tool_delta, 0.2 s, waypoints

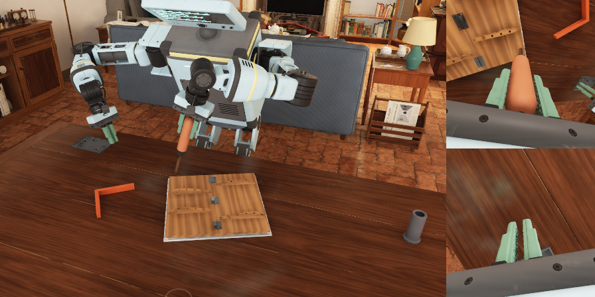R -434 718 1325, 32 93 -18, -63 7 -77, 9. L -111 539 1051, -27 95 15, -90 -31 32, 32. Base. Camera 784, 0 50 87, 100 -1 0

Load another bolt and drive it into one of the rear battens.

R450498482498485507501 L517466486501500500469 B500500500
